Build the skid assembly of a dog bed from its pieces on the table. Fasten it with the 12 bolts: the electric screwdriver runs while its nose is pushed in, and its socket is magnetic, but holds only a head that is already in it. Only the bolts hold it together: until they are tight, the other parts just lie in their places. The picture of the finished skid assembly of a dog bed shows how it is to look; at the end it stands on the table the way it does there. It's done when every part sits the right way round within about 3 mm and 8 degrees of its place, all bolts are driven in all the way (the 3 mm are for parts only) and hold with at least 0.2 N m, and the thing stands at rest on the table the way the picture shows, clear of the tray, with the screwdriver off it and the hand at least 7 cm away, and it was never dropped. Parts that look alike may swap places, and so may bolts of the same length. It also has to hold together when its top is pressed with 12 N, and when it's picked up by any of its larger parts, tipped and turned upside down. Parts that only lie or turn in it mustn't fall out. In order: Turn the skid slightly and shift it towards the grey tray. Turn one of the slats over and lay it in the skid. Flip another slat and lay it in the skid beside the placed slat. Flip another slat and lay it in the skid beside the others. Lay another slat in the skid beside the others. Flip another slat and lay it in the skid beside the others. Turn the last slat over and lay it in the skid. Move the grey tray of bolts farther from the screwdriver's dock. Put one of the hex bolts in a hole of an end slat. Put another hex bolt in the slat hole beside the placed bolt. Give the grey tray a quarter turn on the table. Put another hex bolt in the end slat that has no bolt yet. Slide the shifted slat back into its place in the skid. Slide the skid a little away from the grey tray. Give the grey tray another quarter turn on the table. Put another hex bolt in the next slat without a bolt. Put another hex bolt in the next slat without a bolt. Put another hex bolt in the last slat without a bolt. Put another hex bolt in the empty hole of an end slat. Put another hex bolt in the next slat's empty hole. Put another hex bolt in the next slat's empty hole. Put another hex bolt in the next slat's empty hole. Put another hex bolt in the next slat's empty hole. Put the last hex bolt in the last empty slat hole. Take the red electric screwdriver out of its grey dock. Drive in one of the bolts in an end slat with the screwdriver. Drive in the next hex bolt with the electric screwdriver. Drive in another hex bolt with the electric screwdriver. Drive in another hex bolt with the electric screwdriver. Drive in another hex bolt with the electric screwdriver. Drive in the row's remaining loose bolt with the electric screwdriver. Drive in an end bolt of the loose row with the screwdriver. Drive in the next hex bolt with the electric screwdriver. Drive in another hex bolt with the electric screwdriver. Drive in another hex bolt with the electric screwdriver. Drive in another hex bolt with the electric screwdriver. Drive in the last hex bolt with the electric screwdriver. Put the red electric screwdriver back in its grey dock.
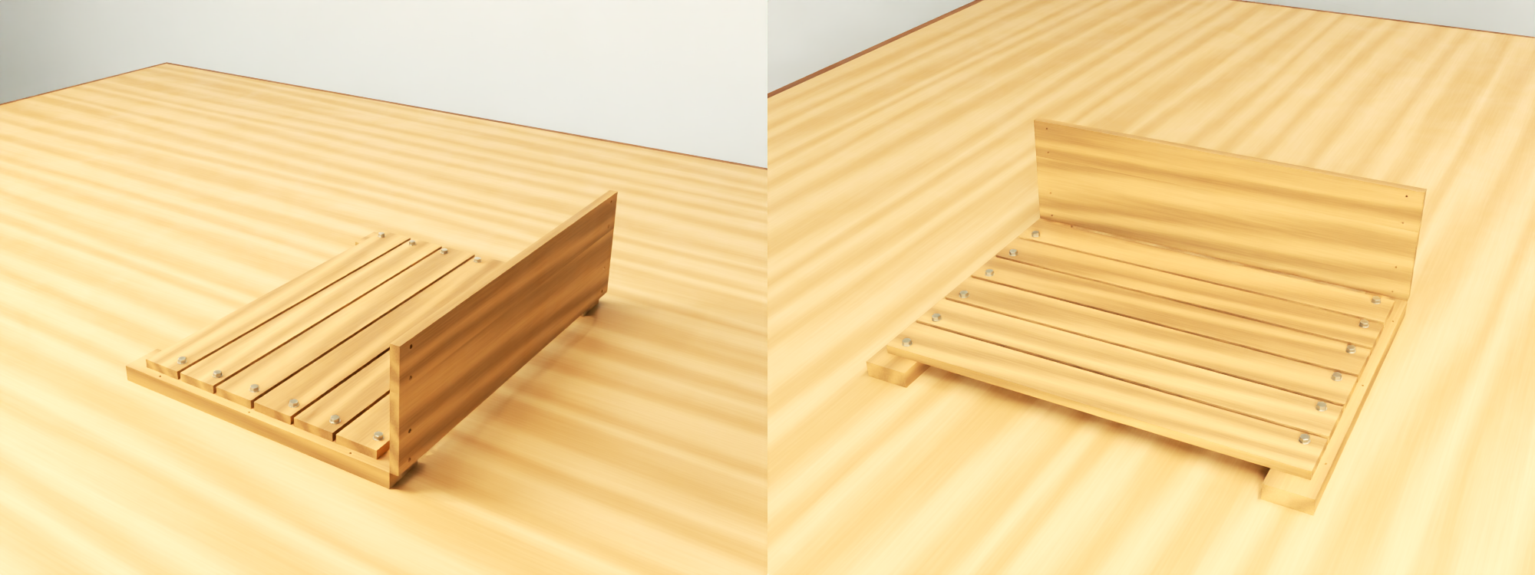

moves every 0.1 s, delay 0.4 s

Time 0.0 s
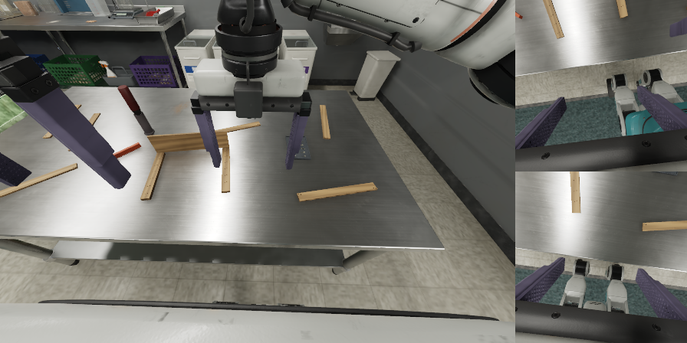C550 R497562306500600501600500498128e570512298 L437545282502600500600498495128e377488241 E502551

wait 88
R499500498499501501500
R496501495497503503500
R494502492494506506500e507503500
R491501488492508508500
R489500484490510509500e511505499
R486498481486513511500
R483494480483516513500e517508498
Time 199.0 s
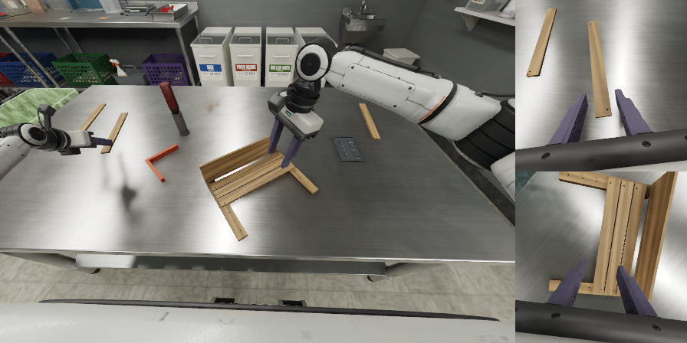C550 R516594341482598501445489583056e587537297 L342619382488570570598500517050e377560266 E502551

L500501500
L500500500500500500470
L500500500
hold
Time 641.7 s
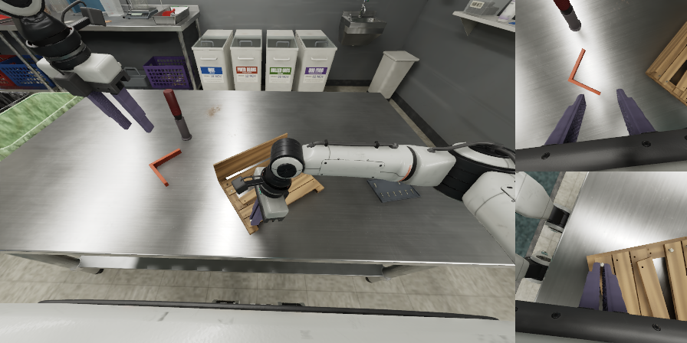C550 R498624304475597495477499597006e587553294 L419569344507598520597498477056e376525273 E502551

R503502500
R502502501
R501502501
R500502502
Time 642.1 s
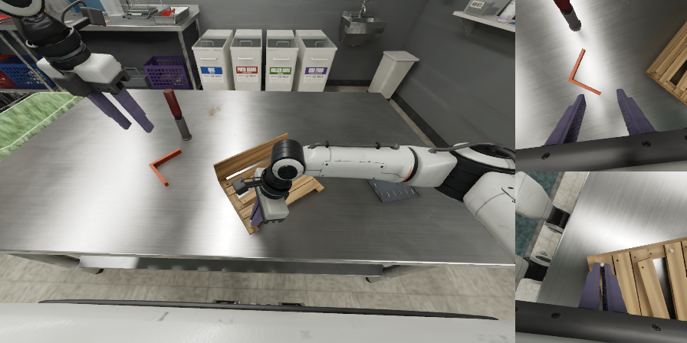C550 R498624303474597495477499597006e588553294 L420569344507598520597498477056e376525273 E502551

R500503501
R500504500
hold
R500504499500500500500
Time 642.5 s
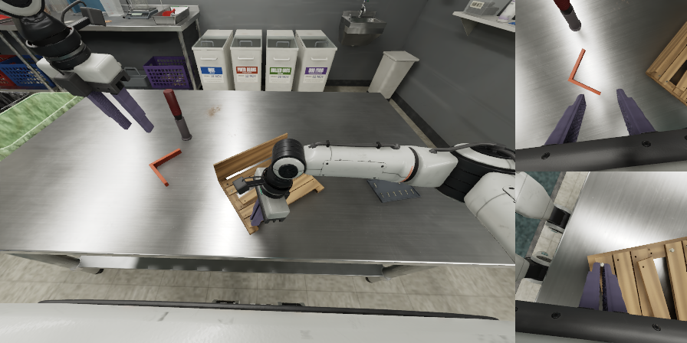C550 R498624303474597495477499597006e588553294 L420569344507598520597498477056e376525273 E502551

hold
hold
hold
hold
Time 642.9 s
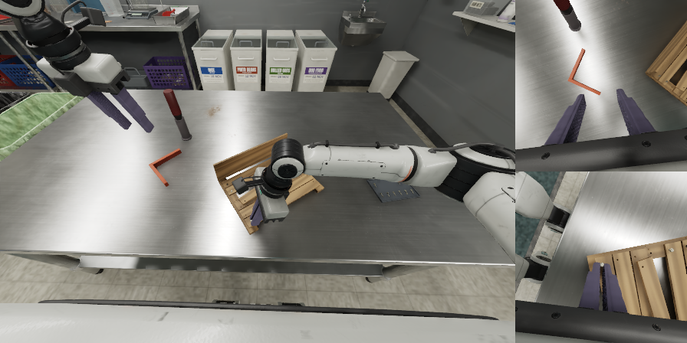C550 R498624304474597495477499597006e588553294 L419569344507598520597498477056e376525273 E502551

R500503500
R500501500
R500499500
R500497500
hold
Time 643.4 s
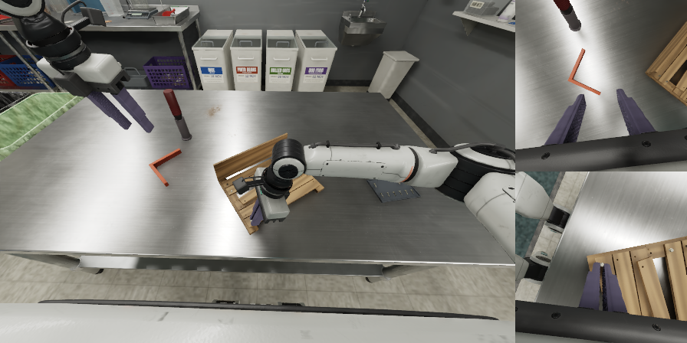C550 R498624304474596495477499597006e588553294 L419569344507598520597498477056e376525273 E502551

R499498499
hold
R500500500
hold
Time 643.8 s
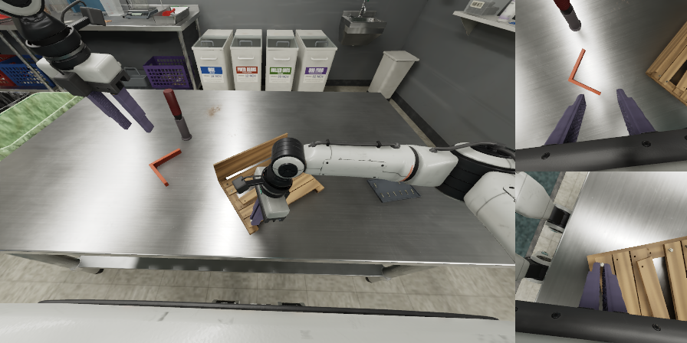C550 R498623303475597495477499597006e588553294 L419569344507598520597498477056e376525273 E502551

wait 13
R500501499
R500502499
R500503499
R500502500
R500501502
